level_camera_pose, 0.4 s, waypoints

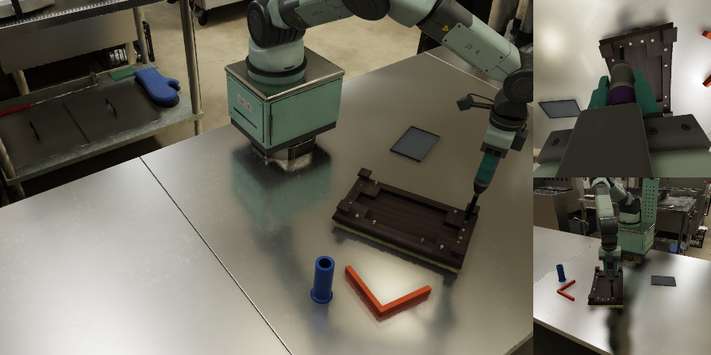R 470 678 815, -1 100 2, -53 1 -85, 33. Camera 882, 0 65 76, 100 0 0
R618669454499600502447501415033

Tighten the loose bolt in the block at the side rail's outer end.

R618672454499600502447501415000
